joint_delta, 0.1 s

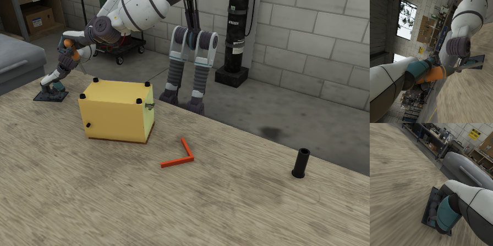R joints 41 33 -33 90 3 -98 93, 704 -374 1, 1 0 -100, 35 -94 0, 0, tips 24 49 132, 28 66 134, 9 55 84. L joints 118 22 -125 89 56 11 3, 794 -149 300, 56 -39 -73, 20 92 -34, 0, tips 83 -119 98, 31 -42 94, 8 -42 79. Torso joints 524. Base. Camera 1609 871 856, -71 -39 -58, -48 88 0

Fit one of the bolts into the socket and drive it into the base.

R500500500502501497498500t500502499i500498500m500500500 L505498495500501502506500t501501501i500499493m500495493 B500500500
